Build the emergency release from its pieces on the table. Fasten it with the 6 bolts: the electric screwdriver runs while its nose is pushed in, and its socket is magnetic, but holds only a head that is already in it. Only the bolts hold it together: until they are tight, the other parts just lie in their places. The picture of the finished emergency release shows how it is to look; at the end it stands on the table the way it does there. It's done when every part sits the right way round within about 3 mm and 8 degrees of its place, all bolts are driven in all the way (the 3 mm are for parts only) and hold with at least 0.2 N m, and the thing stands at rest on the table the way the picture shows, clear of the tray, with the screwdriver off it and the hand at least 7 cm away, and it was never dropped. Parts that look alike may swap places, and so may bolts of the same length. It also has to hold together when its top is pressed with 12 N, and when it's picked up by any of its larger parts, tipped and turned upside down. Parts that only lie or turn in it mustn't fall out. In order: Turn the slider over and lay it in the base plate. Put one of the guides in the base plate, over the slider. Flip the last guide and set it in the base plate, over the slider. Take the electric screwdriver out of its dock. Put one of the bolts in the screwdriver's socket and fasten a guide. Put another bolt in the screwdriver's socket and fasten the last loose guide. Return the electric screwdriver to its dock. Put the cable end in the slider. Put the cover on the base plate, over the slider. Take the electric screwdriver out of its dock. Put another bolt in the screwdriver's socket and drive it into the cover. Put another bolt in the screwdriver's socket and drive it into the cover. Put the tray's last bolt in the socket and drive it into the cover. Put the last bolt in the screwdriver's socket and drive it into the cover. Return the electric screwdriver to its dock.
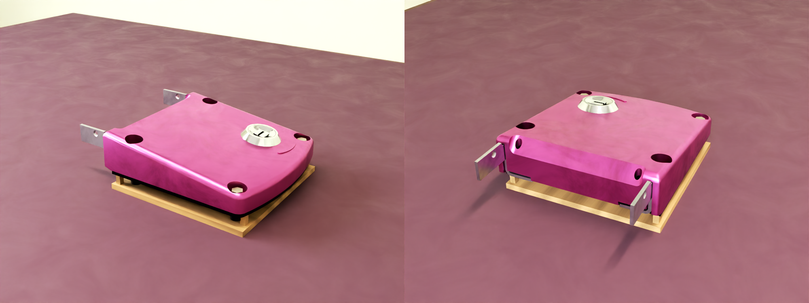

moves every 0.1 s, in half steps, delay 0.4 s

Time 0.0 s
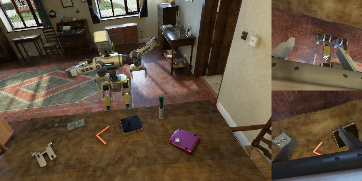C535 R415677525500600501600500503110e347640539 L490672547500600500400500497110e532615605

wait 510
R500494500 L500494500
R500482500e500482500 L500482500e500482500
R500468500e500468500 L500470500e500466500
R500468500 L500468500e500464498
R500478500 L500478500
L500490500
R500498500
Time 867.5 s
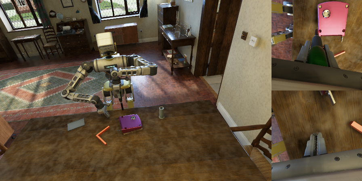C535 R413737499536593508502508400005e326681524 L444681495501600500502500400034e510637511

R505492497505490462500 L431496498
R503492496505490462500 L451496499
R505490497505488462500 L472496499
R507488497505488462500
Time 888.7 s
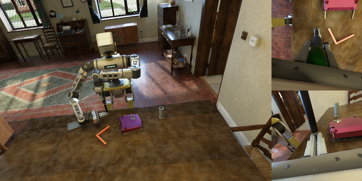C535 R415722494592507538538501408005e332695533 L414681493500600500502500400034e484635506

R500500500
hold
hold
hold
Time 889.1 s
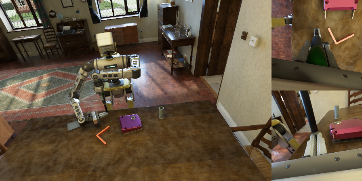C535 R415722494592502538538501408005e334696534 L414681493500600500502500400034e484635506

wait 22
R500500500500500498500
R502500502503500496500
R502500502503500494500
hold
hold
hold
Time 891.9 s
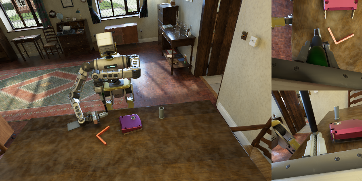C535 R415722494592501538538501408005e334697533 L414681493500600500502500400034e484635506

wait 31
R500498500
R500496500
R500496500
R500496500
hold
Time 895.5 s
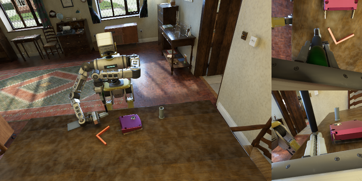C535 R416722494592499538538501408005e335697534 L414681493500600500502500400034e484635506

R500498498
hold
R502498498
R504498499
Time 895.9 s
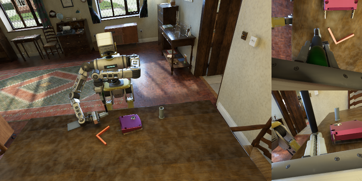C535 R415722494592499538538501408005e334697534 L414681493500600500502500400034e484635506

R504496501
hold
R501498504
R499498504
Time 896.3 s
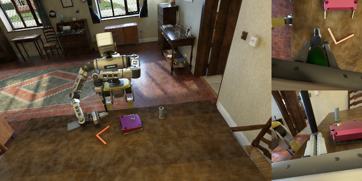C535 R416722494592499538538501408005e335697534 L414681493500600500502500400034e484635506

R497498504
hold
R498496500
R498496498
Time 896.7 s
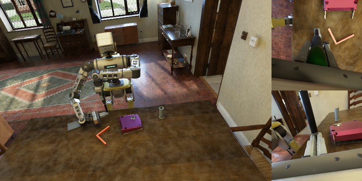C535 R416722494593499538538501407005e335697534 L414681494500600500502500400034e484635506

R499496496
hold
R502496498
R502496500
